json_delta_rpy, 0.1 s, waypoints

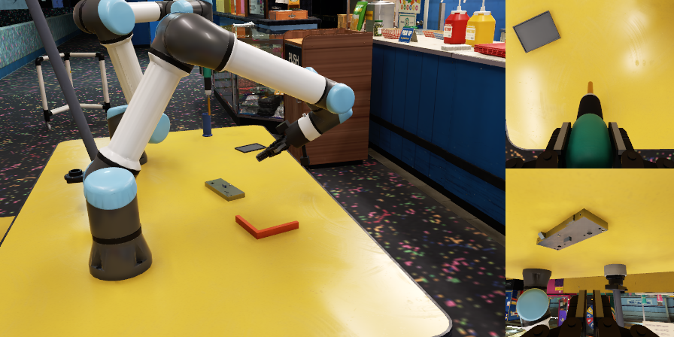R 497 -113 151, -75 37 -55, -44 -90 0, 6. L 415 574 327, 0 0 -100, -100 0 0, 34. Camera 168 -1567 618, 19 93 -32, 98 -21 -3

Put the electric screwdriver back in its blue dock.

{"right": {"position": {"x": -0.1, "y": 0.2, "z": -0.1}, "rotation": {"roll": -0.2, "pitch": -0.4, "yaw": 0.4}, "grip": 0.09}, "left": {"position": {"x": 1.6, "y": 52.3, "z": 2.3}, "rotation": {"roll": 0.5, "pitch": 0.1, "yaw": 0.0}, "grip": 0.29}}
